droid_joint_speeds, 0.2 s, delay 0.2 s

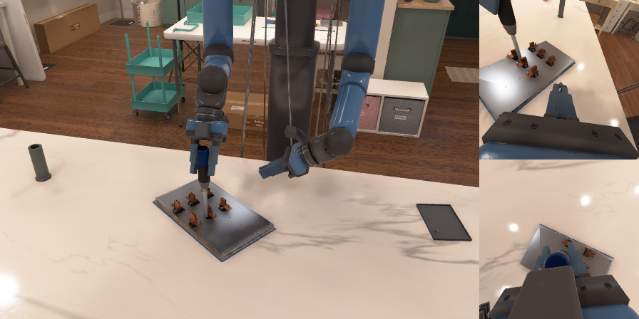R joints -14 -3 107 -7 -73 14, 523 -135 175, 52 1 -85, 0 -100 -1, 35. L joints -6 -6 83 59 -79 82, 379 -2 100, 0 -84 -54, -100 0 0, 3. Torso joints 785. Camera 1369 166 747, -83 -20 -52, -24 97 0

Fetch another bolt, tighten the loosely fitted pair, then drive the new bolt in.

[0.01, 0.01, 0.00, 0.01, -0.01, -0.01, 1.00, 0.00, 0.01, -0.02, 0.00, 0.00, 0.00, 0.94, 0.000]
